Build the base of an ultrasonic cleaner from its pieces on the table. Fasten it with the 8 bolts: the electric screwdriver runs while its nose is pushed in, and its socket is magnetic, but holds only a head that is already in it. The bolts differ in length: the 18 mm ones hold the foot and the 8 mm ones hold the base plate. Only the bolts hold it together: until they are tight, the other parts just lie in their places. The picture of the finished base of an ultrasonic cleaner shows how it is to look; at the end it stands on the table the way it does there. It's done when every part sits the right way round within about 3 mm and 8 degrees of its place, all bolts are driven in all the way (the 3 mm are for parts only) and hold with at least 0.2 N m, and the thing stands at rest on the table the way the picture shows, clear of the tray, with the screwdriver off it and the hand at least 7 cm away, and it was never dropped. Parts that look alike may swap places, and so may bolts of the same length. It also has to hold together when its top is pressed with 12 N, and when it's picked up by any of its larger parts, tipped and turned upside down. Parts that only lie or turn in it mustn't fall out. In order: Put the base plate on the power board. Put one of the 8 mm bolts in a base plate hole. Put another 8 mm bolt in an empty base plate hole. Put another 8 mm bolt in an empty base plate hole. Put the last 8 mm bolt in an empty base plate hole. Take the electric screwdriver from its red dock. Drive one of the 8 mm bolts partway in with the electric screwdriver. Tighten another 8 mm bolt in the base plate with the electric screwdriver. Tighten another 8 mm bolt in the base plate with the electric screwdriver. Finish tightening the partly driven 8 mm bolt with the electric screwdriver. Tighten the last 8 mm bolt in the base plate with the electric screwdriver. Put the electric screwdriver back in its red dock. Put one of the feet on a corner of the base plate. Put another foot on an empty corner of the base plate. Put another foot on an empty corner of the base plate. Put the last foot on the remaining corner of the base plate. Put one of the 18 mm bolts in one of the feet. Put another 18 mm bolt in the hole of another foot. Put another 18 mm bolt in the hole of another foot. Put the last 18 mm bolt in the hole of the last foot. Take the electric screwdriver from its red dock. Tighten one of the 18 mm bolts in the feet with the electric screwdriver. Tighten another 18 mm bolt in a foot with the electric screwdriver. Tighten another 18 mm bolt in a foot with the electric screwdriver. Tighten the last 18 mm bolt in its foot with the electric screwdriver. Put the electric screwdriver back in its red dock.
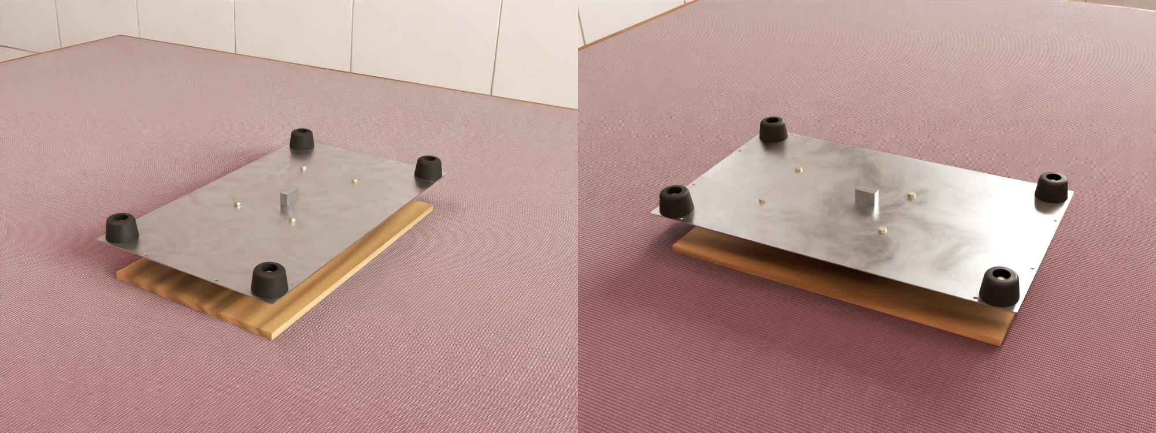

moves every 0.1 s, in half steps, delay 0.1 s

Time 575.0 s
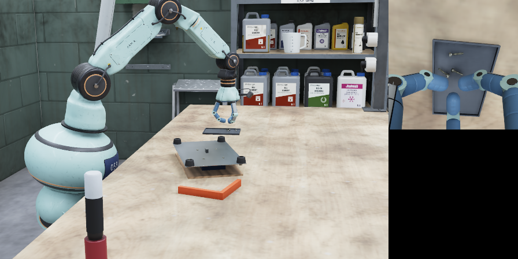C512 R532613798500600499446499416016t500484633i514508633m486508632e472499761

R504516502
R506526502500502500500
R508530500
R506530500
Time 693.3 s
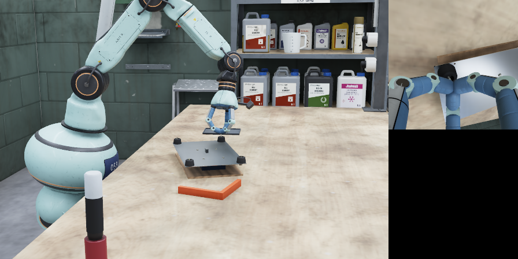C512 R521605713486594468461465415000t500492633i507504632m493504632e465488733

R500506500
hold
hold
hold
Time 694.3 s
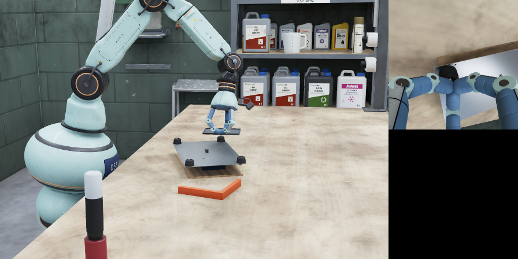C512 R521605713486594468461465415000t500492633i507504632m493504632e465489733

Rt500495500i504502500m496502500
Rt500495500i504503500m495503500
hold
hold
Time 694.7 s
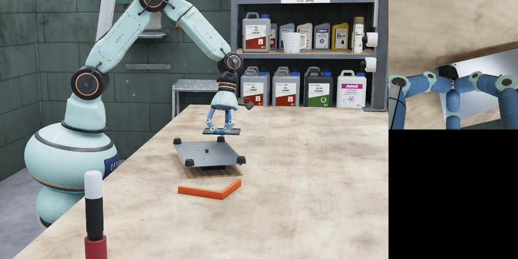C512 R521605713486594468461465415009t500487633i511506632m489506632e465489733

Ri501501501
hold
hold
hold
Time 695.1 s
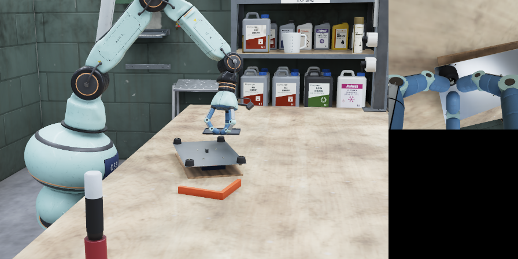C512 R521605713486594468461465415011t500486633i512507633m488507632e465489733

R500496500
R500492500502500500500
R500486500506500498500
R502480500512500495500
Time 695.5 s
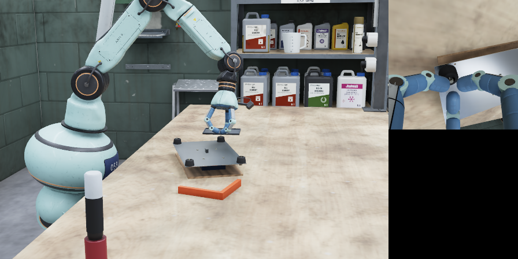C512 R521604713486594469461466415012t500486633i512507633m488507632e464488732

R502476498518500491500
R500474498522500489500
R500472498526500489500
R500476498526500489500
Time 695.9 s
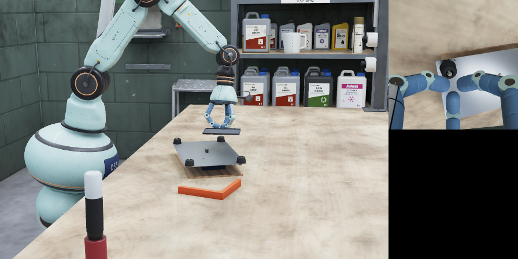C512 R521599713492598482459481411012t500486633i512507633m488507632e457483730

R502480496524502489500
R502484498518502491500
R502488498512500495500
hold
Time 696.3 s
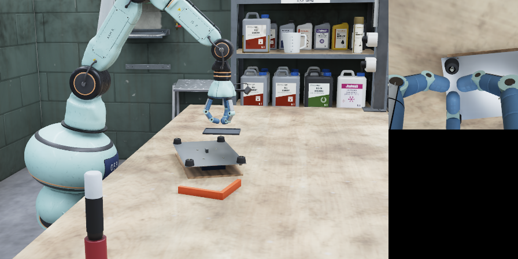C512 R521595713499600497458497409012t500486633i512507633m488507632e453481728

R500498500502500498500
hold
R500500500500500500500
hold
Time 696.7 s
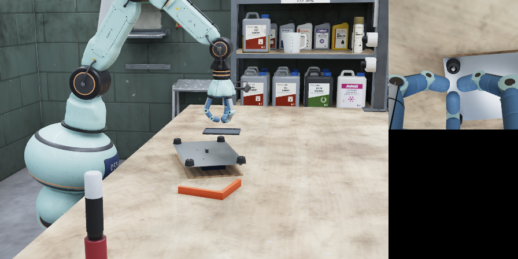C512 R521595713500600499458499409012t500486633i512507633m488507632e453481728

hold
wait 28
Rt500494505i505503505m495503505
Rt500479513i521512514m479512515
Rt500456517i537522516m463522517
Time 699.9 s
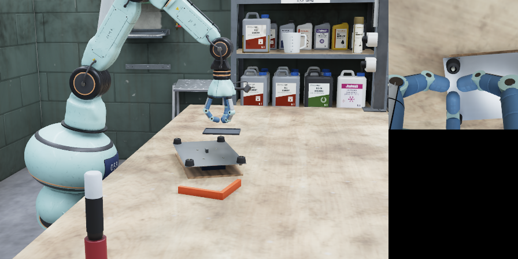C512 R522595713500600499458499409017t500483635i514508635m486508635e453481728

Rt500446510i548528510m453528510
Rt500456502i541524501m459524501
Rt500472496
Rt500487497
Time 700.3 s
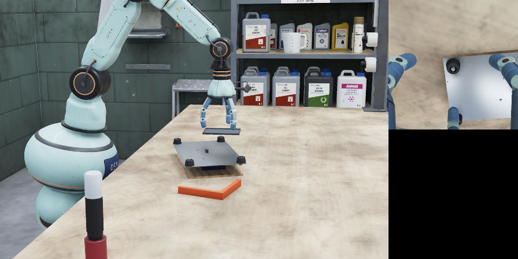C512 R522595713500600499458499409132t500427649i564537649m436537649e453481728

Rm496502498
Ri502501499
hold
hold
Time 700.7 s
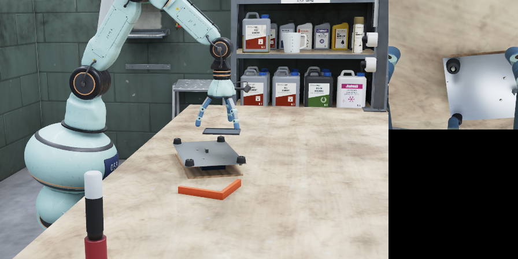C512 R522595713500600499458499409142t500418646i571541647m429541647e453481728

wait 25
B500499500
B500496500
B500493500
B500490500
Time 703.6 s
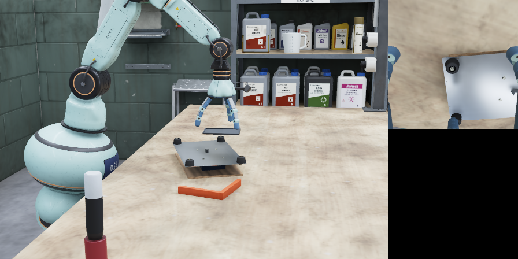C512 R521595712500600499458499409142t500418646i571541646m429541646e453481726

B500487500
B500484500
B500482500
B500479500
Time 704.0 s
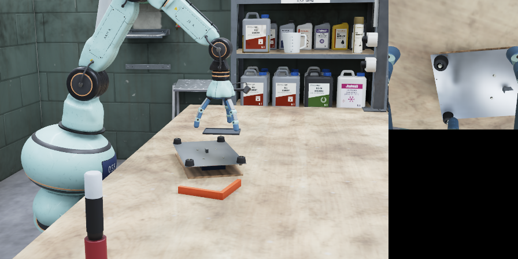C512 R520595704500600499458499409142t500418646i571541646m429541646e451481720

B500476500
B500474500
B500472500
B500470500
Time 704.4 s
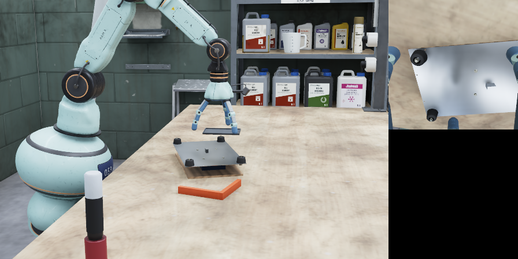C512 R518595694500600499458499409142t500418646i571541646m429541646e449481709

B500468500
B500466501
B500464501
B500463500
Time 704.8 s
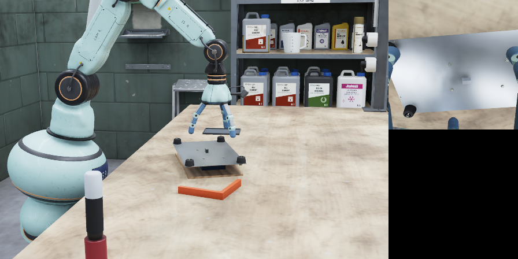C512 R515595680500600499458499409142t500418646i571541646m429541646e447481694

B500463500
B500462500
B500461500
B500461500
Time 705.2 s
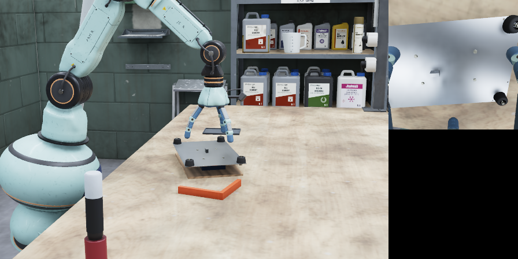C512 R512595663500600499458499409142t500418646i571541646m429541646e444481678

B500461500
B500460500
B500460500
B500461501
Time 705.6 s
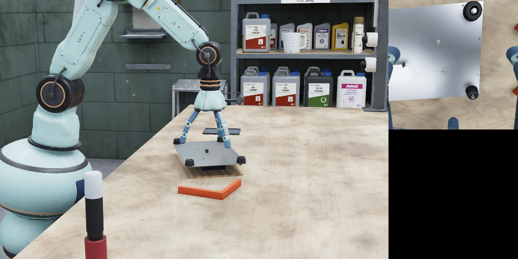C512 R509595644500600499458499409142t500418646i571541646m429541646e441481661

B500462501
B500464500
B500464500
B500466500
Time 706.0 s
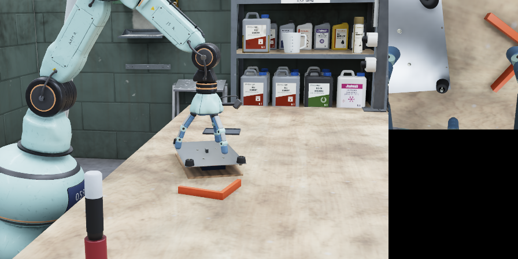C512 R506595629500600499458499409142t500418646i571541646m429541646e438481645

B500468500
B500470500
B500471500
B499473500
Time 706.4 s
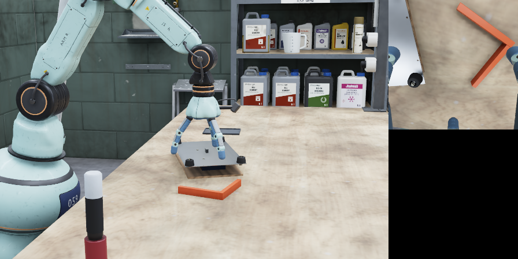C512 R504595617500600499458499409142t500418646i571541646m429541646e435481632

B499475500
B500479500
B501482500
B500484500
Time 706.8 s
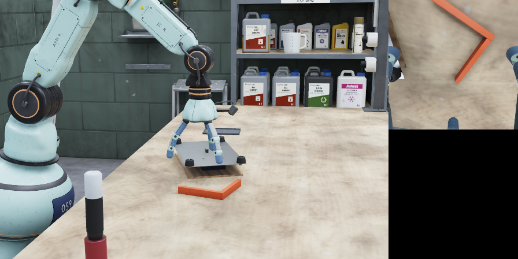C512 R502595607500600499458499409142t500418646i571541646m429541646e434481622

B500486500
R498500500 B500489500
B500493500
B500496500
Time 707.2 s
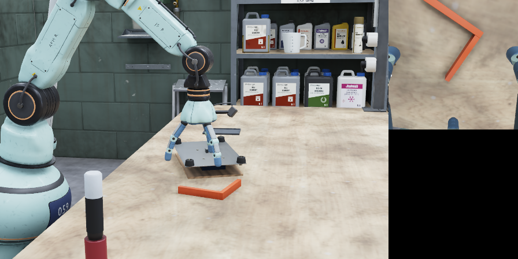C512 R501595603500600499458499409142t500418646i571541646m429541646e433481617

hold
hold
hold
hold
